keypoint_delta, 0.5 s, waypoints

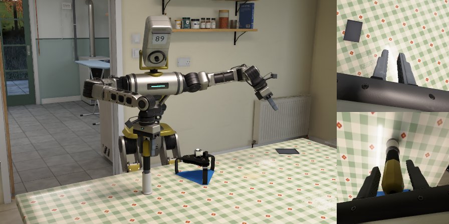R -88 519 1509, 0 100 0, -78 0 63, 50. L 533 402 1855, 58 81 -2, -5 1 -100, 19. Base. Camera 703, 0 23 97, 100 0 0

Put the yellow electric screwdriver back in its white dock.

R499423501500500498500500498 L499500500502500500502500500 B500500500
